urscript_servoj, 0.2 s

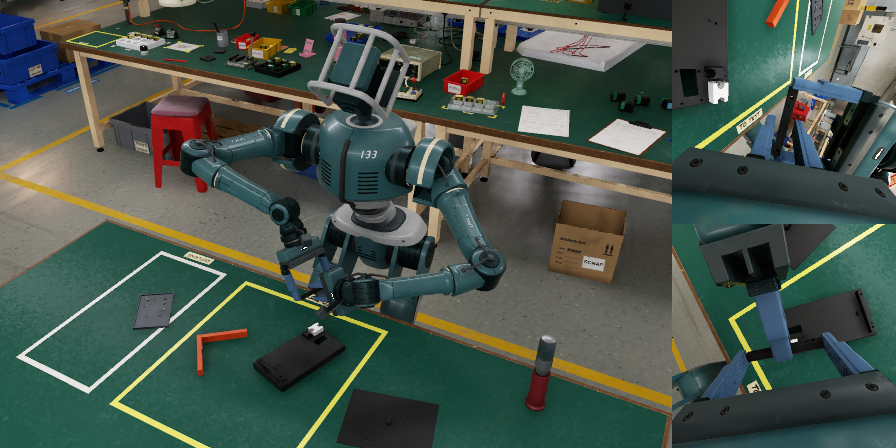R joints 98 25 -105 115 -100 49 25, 398 47 159, 17 47 -86, 94 -34 0, 98. L joints 59 46 -68 98 -54 67 16, 402 59 155, -30 -82 -49, -16 -46 87, 24. Torso joints 356. Base. Camera 1550 766 1202, -74 -42 -53, -49 87 -1
servoj([1.7145, 0.4379, -1.8291, 2.0099, -1.7534, 0.8474, 0.4322]) # right
rq_move(28) # right
servoj([1.0222, 0.8024, -1.1905, 1.7152, -0.9485, 1.1636, 0.2769]) # left
rq_move(199) # left
set_torso([0.356])
set_base([0.000, 0.000, 0.0000])

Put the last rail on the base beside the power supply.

rq_move(51) # right
rq_move(250) # left
set_base([0.000, 0.000, 0.0001])
